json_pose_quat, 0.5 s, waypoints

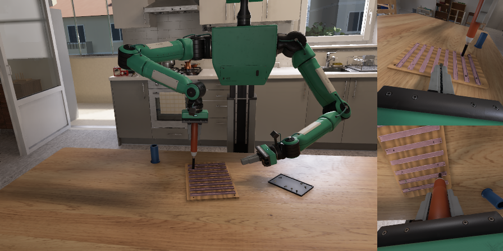R 490 -214 168, 0 -6 -100, 20 -98 6, 29. L 535 4 80, 28 -94 -21, -96 -29 0, 2. Base. Camera 1617 -32 606, -93 -17 -32, -16 99 -4
{"right": {"position": [0.490, -0.214, 0.168], "rotation": [0.030, 0.995, 0.100, -0.003], "gripper": 0.029}, "left": {"position": [0.535, 0.004, 0.080], "rotation": [0.375, 0.625, -0.463, 0.504], "gripper": 0.002}, "base": [0.000, 0.000, 0.000]}

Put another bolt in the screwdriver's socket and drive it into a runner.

{"right": {"position": [0.480, -0.163, 0.159], "rotation": [0.190, 0.977, 0.096, 0.012], "gripper": 0.000}, "left": {"position": [0.535, 0.005, 0.080], "gripper": 0.000}}
